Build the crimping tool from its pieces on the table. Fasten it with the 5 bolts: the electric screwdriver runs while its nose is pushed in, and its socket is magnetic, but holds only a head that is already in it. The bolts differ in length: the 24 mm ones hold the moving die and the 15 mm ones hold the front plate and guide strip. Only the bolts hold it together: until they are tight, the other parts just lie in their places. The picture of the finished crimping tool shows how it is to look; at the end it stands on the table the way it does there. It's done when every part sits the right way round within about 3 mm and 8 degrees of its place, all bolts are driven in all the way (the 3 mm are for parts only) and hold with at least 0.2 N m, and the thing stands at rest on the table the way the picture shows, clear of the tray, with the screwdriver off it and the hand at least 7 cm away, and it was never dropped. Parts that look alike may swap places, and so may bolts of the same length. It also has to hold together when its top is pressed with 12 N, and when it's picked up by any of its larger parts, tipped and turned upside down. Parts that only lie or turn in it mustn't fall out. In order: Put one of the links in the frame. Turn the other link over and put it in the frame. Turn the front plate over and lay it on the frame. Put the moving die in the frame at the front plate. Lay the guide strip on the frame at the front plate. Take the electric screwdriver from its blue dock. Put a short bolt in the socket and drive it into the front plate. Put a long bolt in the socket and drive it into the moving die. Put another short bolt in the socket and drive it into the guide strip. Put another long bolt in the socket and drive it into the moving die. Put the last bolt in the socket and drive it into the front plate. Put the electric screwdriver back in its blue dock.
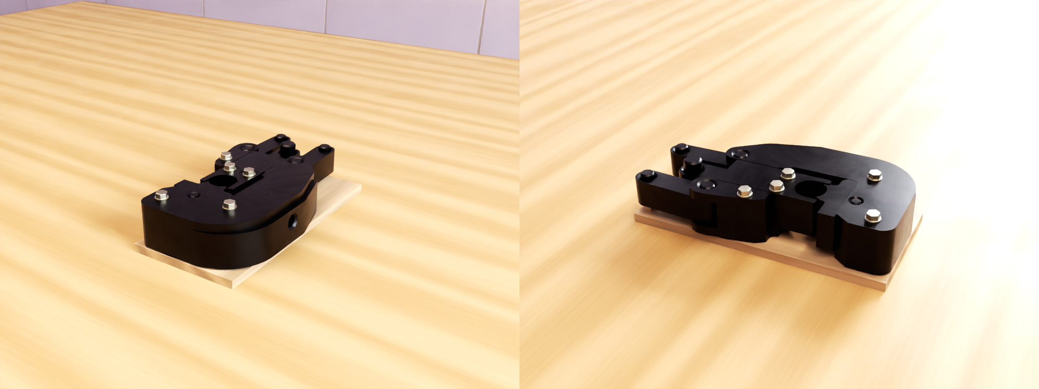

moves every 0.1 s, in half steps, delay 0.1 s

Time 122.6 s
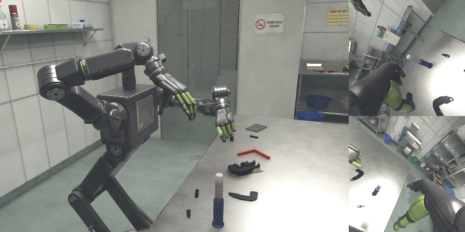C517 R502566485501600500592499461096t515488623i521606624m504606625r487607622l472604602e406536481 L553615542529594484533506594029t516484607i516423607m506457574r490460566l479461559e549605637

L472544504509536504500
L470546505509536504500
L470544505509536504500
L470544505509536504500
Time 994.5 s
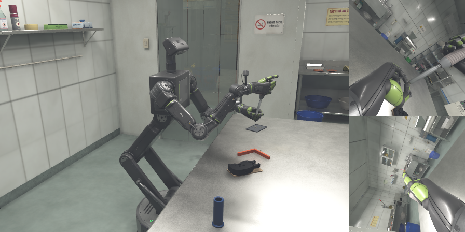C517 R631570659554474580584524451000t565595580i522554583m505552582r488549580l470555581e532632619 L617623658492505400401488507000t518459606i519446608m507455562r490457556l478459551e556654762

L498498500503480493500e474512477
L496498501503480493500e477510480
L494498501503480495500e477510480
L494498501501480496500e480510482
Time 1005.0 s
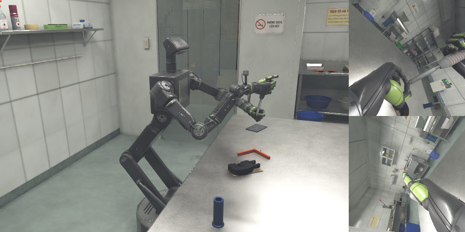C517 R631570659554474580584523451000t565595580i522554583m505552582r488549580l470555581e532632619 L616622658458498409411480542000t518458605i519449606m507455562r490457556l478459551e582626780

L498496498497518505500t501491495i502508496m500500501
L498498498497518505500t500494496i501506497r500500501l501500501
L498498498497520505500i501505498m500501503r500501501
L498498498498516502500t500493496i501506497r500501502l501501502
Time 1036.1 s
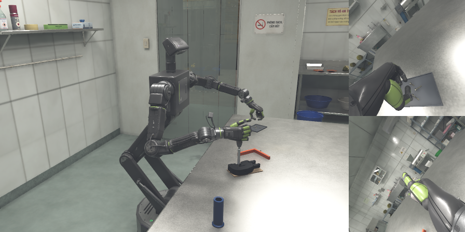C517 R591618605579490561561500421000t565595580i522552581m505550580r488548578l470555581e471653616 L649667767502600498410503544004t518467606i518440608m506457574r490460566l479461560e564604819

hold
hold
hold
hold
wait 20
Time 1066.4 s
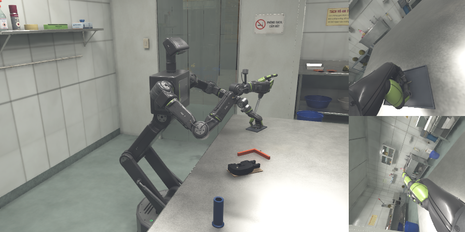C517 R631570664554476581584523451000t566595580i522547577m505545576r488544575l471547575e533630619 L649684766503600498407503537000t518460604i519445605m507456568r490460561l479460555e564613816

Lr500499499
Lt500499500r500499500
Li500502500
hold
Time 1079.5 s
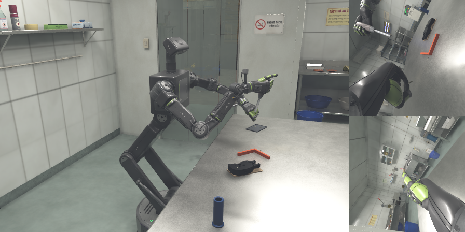C517 R631570663554476581584523451000t566595580i522547577m505545576r488544575l471547575e533630619 L632651715551579467506535593000t518459606i519447607m507455562r490457556l478459551e568607814

L478472448502534479500
L478472448502534479500
L480472447500532480500
L480472447500532480500e525516464
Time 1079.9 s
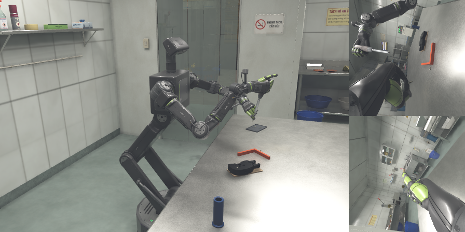C517 R631570664554476581584523451000t566595580i522547577m505545576r488544575l471547575e533630619 L627644702553571453537531588000t518459606i519447607m507455562r490457556l478459551e573614807

L482472447500532480500
L484472446500532482500
L482472447500532482500
L480470449502532479500
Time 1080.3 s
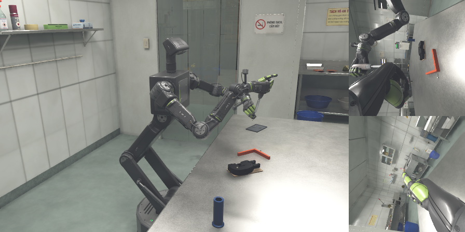C517 R631570664554476581584523451000t566595580i522547577m505545576r488544575l471547575e533630619 L624638690549563440561524576000t518459606i519447607m507455562r490457556l478459551e578617798

L480470449502532479500
L480472447500532480500
L482474447500532480500
L484474448502532481500e528490441
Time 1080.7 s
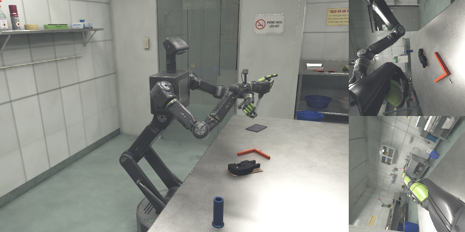C517 R631570663554476581584523451000t566595580i522547577m505545576r488544575l471547575e533630619 L620633678543556429580513559000t518459606i519447607m507455562r490457556l478459551e584618786

L486476454502528483500
L487478460501524485500
L489484470499518488500
L491486479500512492500
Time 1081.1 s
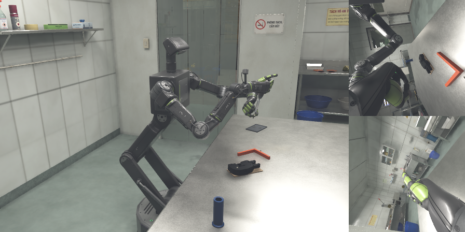C517 R631570663554476581584523451000t566595580i522547577m505545576r488544575l471547575e533630619 L617628668534552422591502541000t518459606i519447607m507455562r490457556l478459551e588616776

L493492489501508496500
hold
hold
hold
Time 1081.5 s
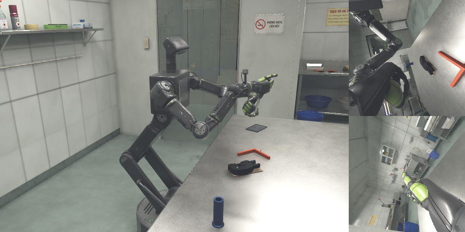C517 R631570663554476581584523451000t566595580i522547577m505545576r488544575l471547575e533630619 L616627666532551420593499537000t518459606i519447607m507455562r490457556l478459551e589615774

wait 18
Li503514489
hold
hold
Lt501489494
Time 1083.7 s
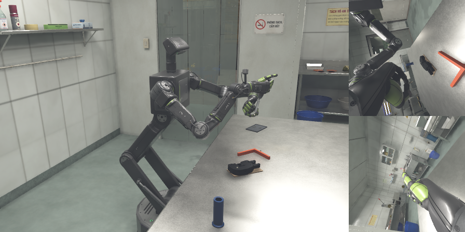C517 R631570663554476581584523451000t566595580i522547577m505545576r488544575l471547575e533630619 L616627666532551420593499537000t518459606i519447607m507455562r490457556l478459551e589615774

hold
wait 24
L498496498
L499492496
L499484494502500498500
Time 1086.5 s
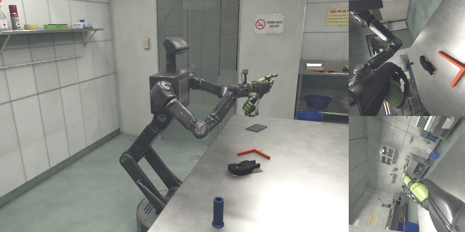C517 R631570663554476581584523451000t566595580i522547577m505545576r488544575l471547575e533630619 L616627666532551420593499537000t518460606i519447607m507455562r490457556l478459551e589615774

L499482494t502489495
L497482495
L498486498
L498488498
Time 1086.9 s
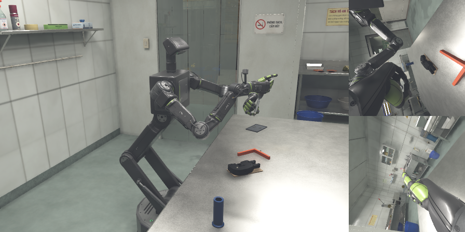C517 R631570663554476581584523451000t566595580i522547577m505545576r488544575l471547575e533630619 L617623665532552421593498537000t518459606i519447607m507455562r490457556l478459551e590613773

hold
L498494498
L498494500
L498494500
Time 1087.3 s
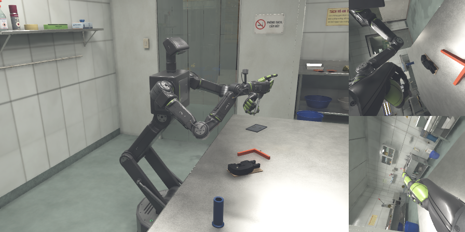C517 R631570663554476581584523451000t566595580i522547577m505545576r488544575l471547575e533630619 L617622665532552421593498537000t518459606i519447607m507455562r490457556l478459551e590613772

L498496498500494498500
L496496499501486494500
L496496499502480491500
L496494499503478493500e502486518
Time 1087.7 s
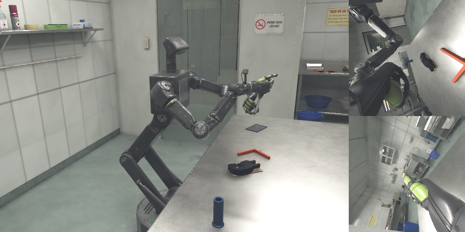C517 R631570663554476581584523451000t566595580i522547577m505545576r488544575l471547575e533630619 L617622665541551424589495545000t518459606i519447608m507455562r490457556l478459551e590612775

L498496498503480493500
L498500500503480493500
L496498499503480493500
L496500499503480493500
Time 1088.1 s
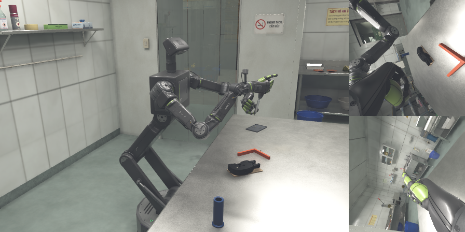C517 R631570663554476581584523451000t566595580i522547577m505545576r488544575l471547575e533630619 L617622665555550433581490558000t518460606i519447608m507455562r490457556l478459551e590609778

L496500499503480493500
L496498501503480493500
L496498501503486495500
Rm500500498
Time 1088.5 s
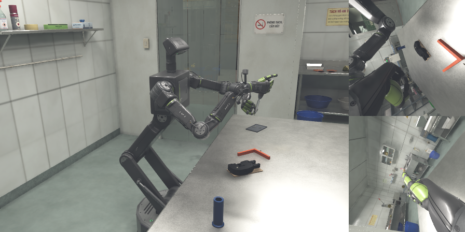C517 R631570663554476581584523451000t566595580i522547577m505545576r488544575l471547575e533630619 L618622665565549442572485568000t518460606i519447608m507455562r490457556l478459551e590608779

hold
hold
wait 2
Lt501494497i502508494
Lt500499500i500501500
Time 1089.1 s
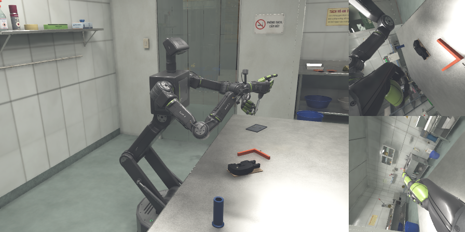C517 R631570663554476581584523451000t566595580i522547577m505545576r488544575l471547575e533630619 L618622665565549442572485568000t518460606i519447608m507455562r490457556l478459551e591608779

Lt500502500i499498500
R498496500500500502500 Lt501504500i496495500
L498498498t500507501i497493500m500501502r500501502l500501501
Lt500505500m500501507r500502503l500501503
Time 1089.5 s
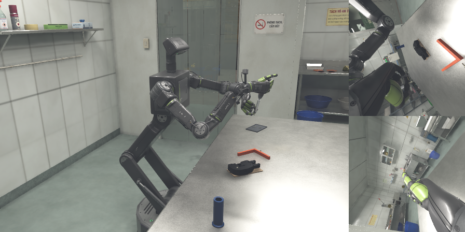C517 R631570663554476581584523451000t566595580i522547577m505545576r488544575l471547575e533630619 L618622665565549442572485568000t518461606i520445608m507455562r490457556l478459551e591608779

R496496501 Lt499503500m500502507r500502507
Lm500501507r500500504l501501505
Lm500500505r500500504
Lm500499504l500500503
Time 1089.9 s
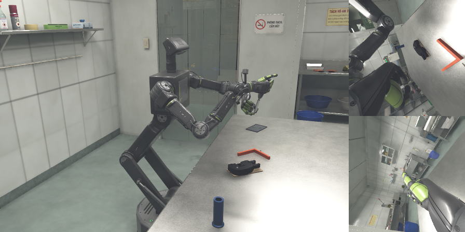C517 R631570663554476581584523451000t566595580i522547577m505545576r488544575l471547575e533630619 L618622665565549442572485568003t518466606i518439608m507457570r490459562l478460556e591608779

L495494503r500500502l500500502
L490490508r500500502l500500502
L481486517
L471484525m499500501r500501501
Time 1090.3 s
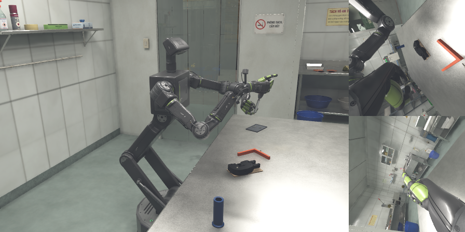C517 R631570663554476581584524451000t566595580i522547577m505545576r488544575l471547575e533630619 L616621666565549442571485568004t517466606i518439608m507456573r490459565l478460558e590607781

L467486528r500501501
L471490527l500501501
L480494519
L490496508
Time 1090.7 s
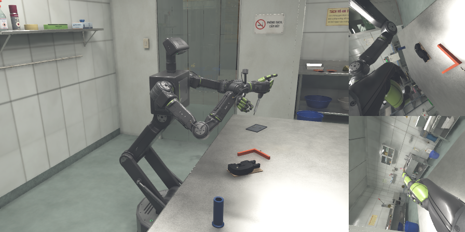C517 R631569663554476581584523451000t566595580i522547577m505545576r488544575l471547575e533630619 L611619672566549442571485568004t517466606i518439608m506456574r490460566l478461559e588606787

hold
hold
hold
hold
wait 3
